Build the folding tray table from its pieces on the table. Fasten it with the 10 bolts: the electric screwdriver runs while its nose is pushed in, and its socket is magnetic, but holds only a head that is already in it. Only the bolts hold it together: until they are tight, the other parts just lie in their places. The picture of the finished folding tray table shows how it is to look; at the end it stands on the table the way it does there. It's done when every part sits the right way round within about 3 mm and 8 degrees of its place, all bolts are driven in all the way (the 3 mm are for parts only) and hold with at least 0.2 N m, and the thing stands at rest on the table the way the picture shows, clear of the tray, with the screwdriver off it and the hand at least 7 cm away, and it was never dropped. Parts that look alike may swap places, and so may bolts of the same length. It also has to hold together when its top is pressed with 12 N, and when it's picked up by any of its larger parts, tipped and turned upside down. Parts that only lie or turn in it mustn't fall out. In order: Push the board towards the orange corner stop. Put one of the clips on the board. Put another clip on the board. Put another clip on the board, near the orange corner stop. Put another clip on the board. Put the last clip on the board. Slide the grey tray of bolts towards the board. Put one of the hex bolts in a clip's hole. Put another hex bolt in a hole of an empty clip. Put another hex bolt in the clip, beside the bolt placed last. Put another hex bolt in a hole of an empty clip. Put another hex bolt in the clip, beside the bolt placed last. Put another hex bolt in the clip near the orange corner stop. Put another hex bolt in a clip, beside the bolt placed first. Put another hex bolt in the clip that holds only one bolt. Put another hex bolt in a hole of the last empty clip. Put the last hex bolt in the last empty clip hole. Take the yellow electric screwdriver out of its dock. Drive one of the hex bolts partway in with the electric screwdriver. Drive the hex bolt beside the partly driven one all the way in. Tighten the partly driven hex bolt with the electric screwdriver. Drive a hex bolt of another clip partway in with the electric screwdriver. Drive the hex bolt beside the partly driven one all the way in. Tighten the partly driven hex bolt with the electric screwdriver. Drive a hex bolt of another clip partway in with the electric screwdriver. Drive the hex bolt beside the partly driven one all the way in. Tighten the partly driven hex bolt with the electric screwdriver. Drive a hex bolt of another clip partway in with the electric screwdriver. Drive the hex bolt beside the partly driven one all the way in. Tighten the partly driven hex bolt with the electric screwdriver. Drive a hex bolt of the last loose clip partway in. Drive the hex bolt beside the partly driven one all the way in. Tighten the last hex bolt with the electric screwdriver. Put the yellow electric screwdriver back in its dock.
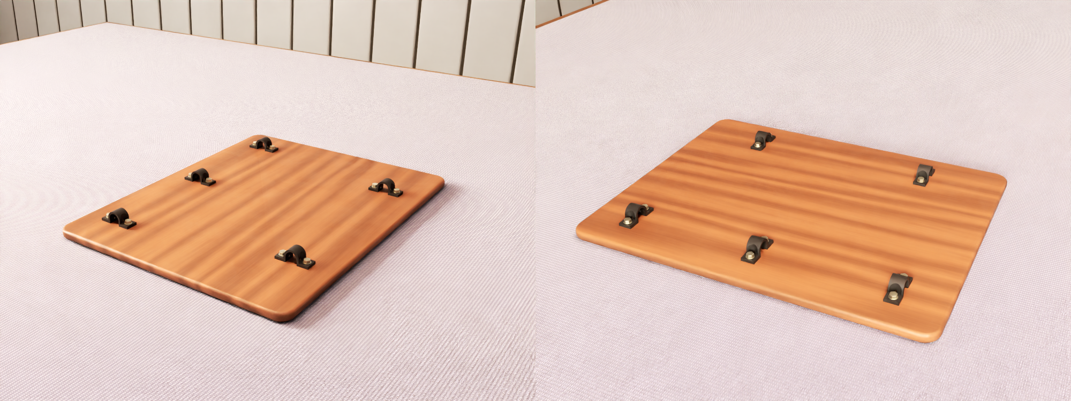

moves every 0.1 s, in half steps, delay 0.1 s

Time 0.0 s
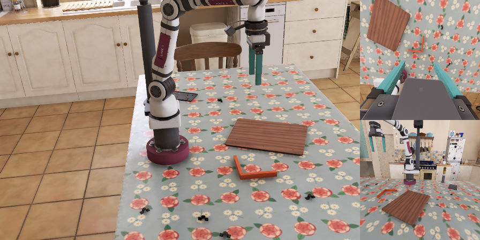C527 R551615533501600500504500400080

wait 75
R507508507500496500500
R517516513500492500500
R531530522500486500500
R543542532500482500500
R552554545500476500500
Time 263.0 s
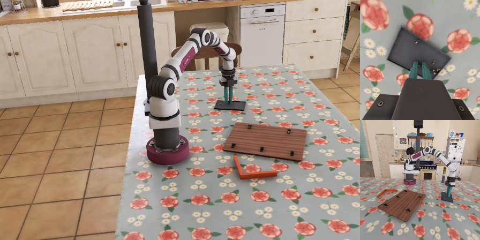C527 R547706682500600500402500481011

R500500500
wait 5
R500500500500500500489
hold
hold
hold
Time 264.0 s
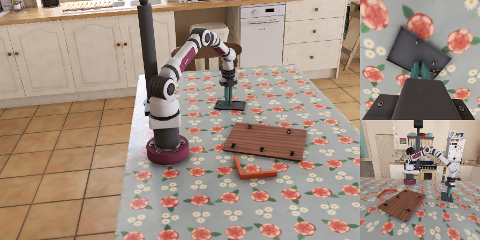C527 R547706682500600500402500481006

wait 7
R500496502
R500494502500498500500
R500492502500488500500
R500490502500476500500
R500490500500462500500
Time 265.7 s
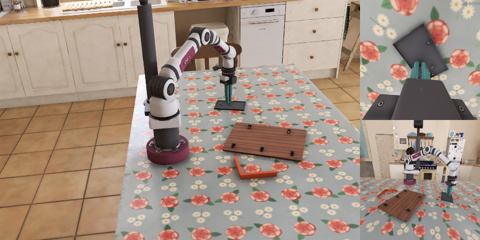C527 R547703683500600501425500434006

R502504500500444500500
R500506500500460500500
R500508500500478500500
R500508500500490500500
R500508500
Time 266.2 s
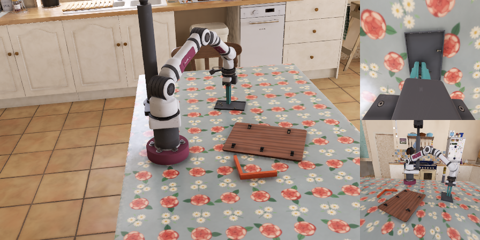C527 R547705683500600501461501408006

hold
R500502500
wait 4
R500500500500500500514
R500500500500500500504
hold
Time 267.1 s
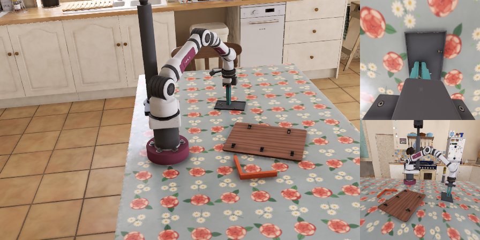C527 R547706683500600501462501407006

hold
hold
R500496500
R502492500
R500488500
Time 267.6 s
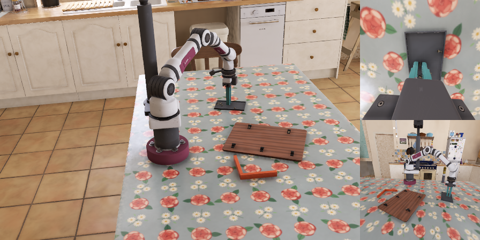C527 R547705683500600501462501407010

R500488500
R500490500
R500494500
hold
hold
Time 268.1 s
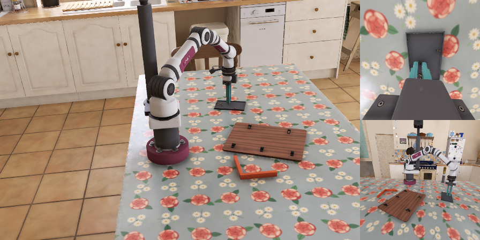C527 R547703683500600501462501407010

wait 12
R500496500
R500490500
R500484498497500495500
R500480498494500489500
R501480496489500478500
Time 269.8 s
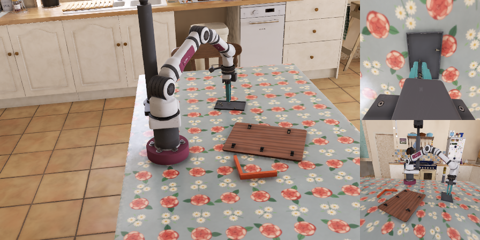C527 R547700682504600499462500407010

R503482493483500469500
R507484494479498457500
R509486496477498449500
R509490496476498444500
R511492496476498442500
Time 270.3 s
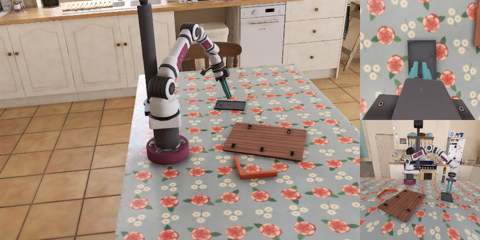C527 R548696681536592484463499407010

R512490500478498443500
R509488502481498447500
R505490503487498458500
R502492502492498471500
R500496500495498485500
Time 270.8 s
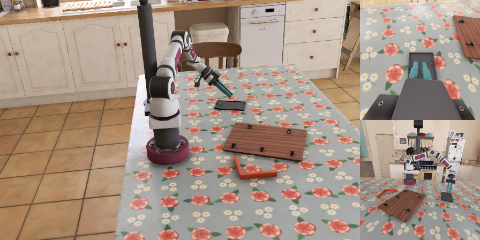C527 R550694681571565473464500407010

R500500500
R500502500500500498500
hold
hold
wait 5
R498506500
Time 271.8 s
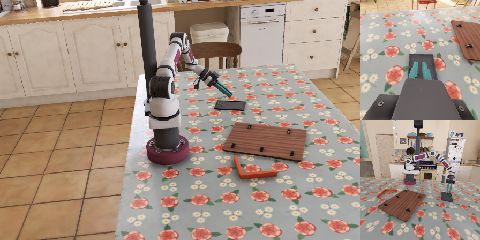C527 R550694681574561472465500406010

R496510503
R496510503
R496510503
R496512503
R495512503
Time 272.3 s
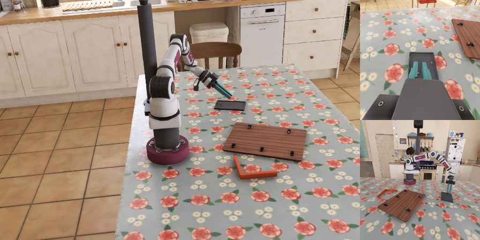C527 R550696681574561472465500406010

R495510503
R496510501
R496510501
R496510501
R496510503
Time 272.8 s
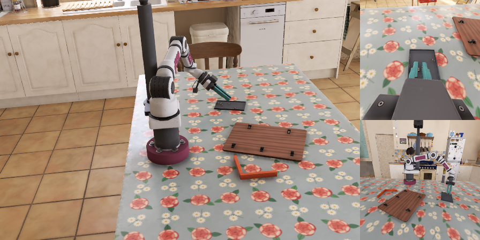C527 R548699682574561472465500406010

R496510503
R496512501
R498512500
R500510500
R500510500
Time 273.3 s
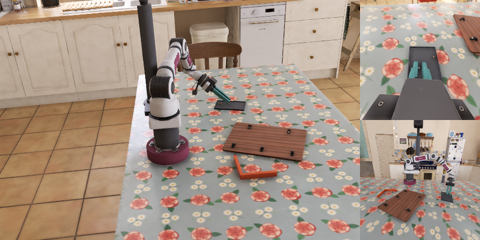C527 R548702682574561472465500406010

R500508500
R500508502
R500506502
R500506500
R500506500
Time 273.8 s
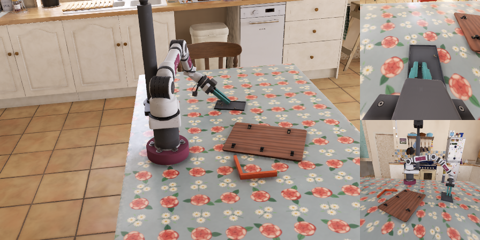C527 R548704682574561472465500406010

R500506500
R500500500
hold
hold
hold
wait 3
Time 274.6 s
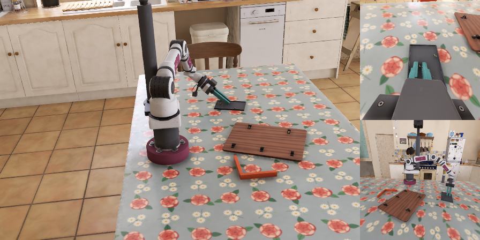C527 R548704682574561472465500406010

hold
hold
hold
R500500500500500500490
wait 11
R502494500
R502488500
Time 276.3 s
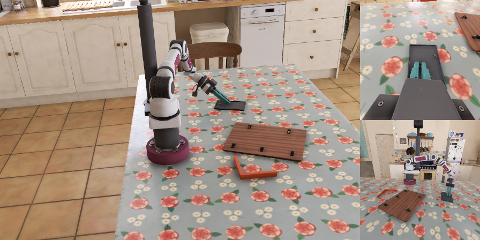C527 R548704682574561472465500406006

R502478498
R501472494500498500500
R509468486501494504500
R519468474502490508500
R528474458502484512500
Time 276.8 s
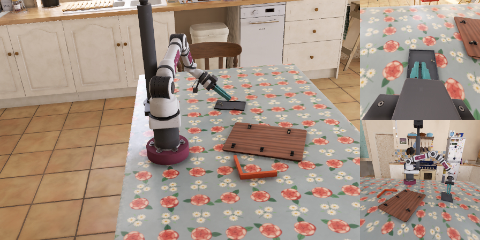C527 R549698680574562475468501405006

R532482445504478518500
R531488430503472524500
R526492419504470528500
R522496408501468533500
R516500401499466535500
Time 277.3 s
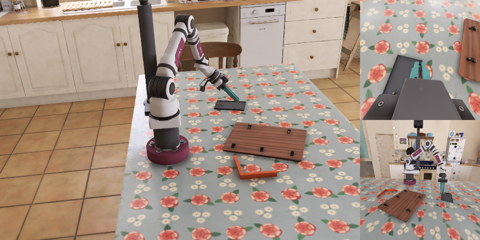C527 R557694663564576495492501400006

R511498404497468533500
R506498411496470529500
R504498428495474524500
R501500445496478519500
R502502461497484515500
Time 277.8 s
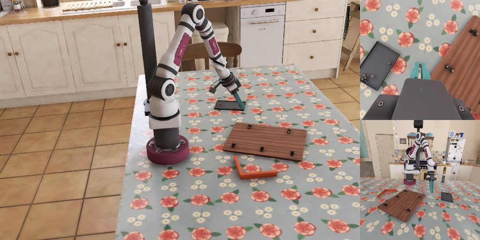C527 R559693640540591509521500402006

R502502469498488511500
R501502473498490509500
R499500474497490507500
R499500476495490507500
R498500478495490507500
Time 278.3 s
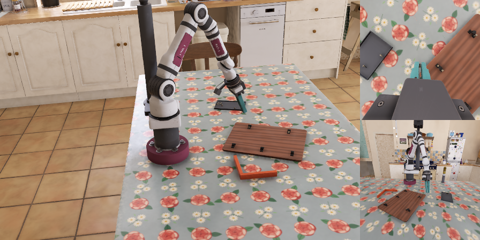C527 R559693633532594511531501405006

R498500478496490509500
R497500476496488509500
R498500472496488509500
R497498466494486509500
R494500458493482514500
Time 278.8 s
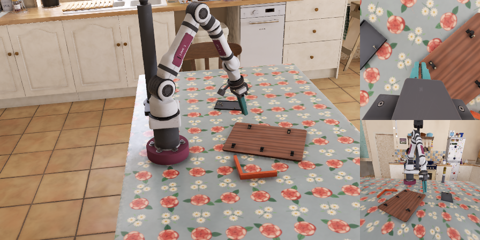C527 R559693627525596511539500408006

R492504451489478517500
R485504438486470521500
R479504425481462526500
R470506414475456530500
R462508406470450531500
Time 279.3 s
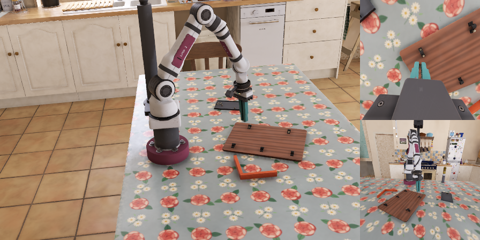C527 R556694611506600503562499422006

R455508401464448532500
R451508402461448528500
R457512417464454522500
R467516437471462516500
R480520463480476510500
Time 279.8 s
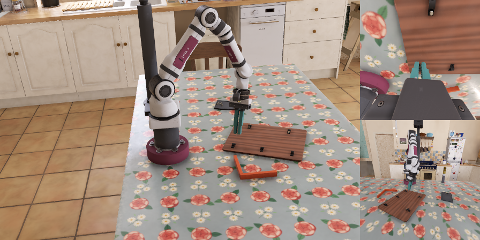C527 R545697588487595473589499455006

R490520480487486505500
R494516493
R498512498
hold
hold
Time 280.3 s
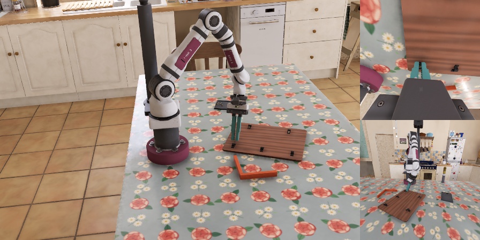C527 R542701584487593464593499464006

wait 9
R500500498
R501500496
R501500496
R499500496
R497500495
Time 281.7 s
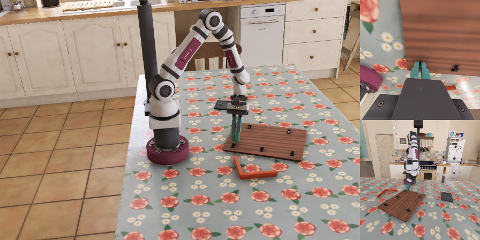C527 R542701584487593465593499464006

hold
R500500498
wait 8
R500502500
hold
R500502500
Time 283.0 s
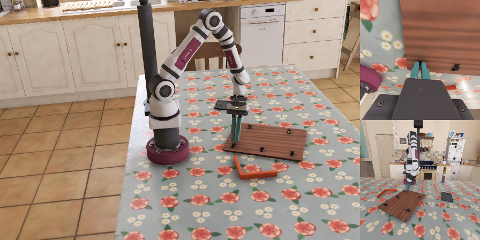C527 R542701583487593464593499464006

hold
R498502500
hold
R500502500
R500502500
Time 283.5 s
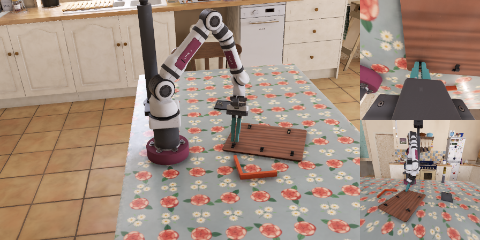C527 R542702583487593464593499464006

hold
R498502502
hold
hold
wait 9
R500502500
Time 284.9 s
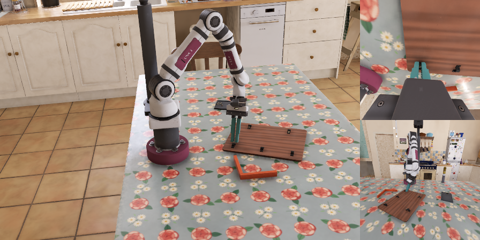C527 R542702583487593464593499464006

hold
R500502500
hold
hold
hold
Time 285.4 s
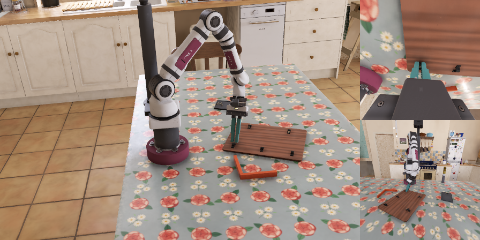C527 R542702583487592464593499464006

hold
hold
hold
hold
hold
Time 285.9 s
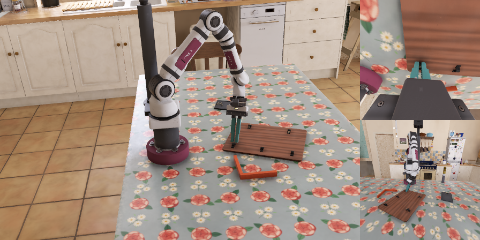C527 R542702583487592464593499464006

hold
hold
hold
hold
hold
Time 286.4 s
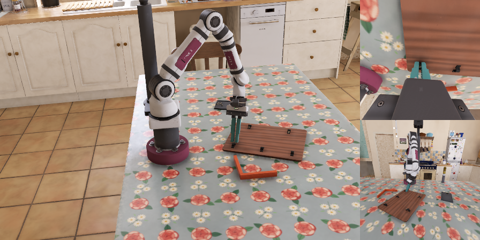C527 R542702583487592464593499464006

hold
hold
hold
hold
hold
